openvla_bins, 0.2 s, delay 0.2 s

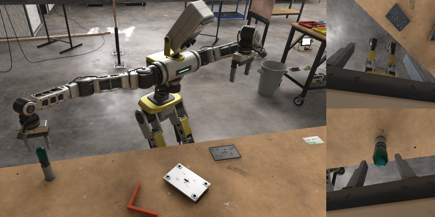R -527 166 1032, -2 83 56, -96 14 -25, 61. L 371 -158 1175, -1 83 56, -76 36 -55, 110. Base. Camera 925, 2 -82 -57

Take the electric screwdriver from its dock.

128 142 138 128 127 127 142 128 128 128 128 128 128 255 128 128 128
